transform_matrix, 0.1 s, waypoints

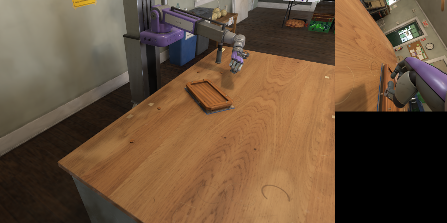R 749 -241 101, -18 -50 -85, 62 -73 29, 0, tips 18 36 104, 19 60 104, 6 36 87, -9 31 78, -18 33 70. Base. Camera 1133 -1475 698, -47 67 -58, 82 57 -2
matrix: 0.763 0.620 -0.182 0.749 0.473 -0.728 -0.497 -0.241 -0.441 0.293 -0.849 0.101; gripper: 0.000; thumb: 0.018 0.036 0.104; index: 0.019 0.060 0.104; middle: 0.006 0.036 0.087; ring: -0.009 0.031 0.078; little: -0.018 0.033 0.070
base: 0.000 0.000 0.000

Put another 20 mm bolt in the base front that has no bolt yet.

matrix: 0.880 0.464 -0.101 0.738 0.400 -0.839 -0.370 -0.188 -0.256 0.285 -0.924 0.104; index: 0.019 0.059 0.105; little: -0.018 0.032 0.070
base: 0.000 -0.001 0.000
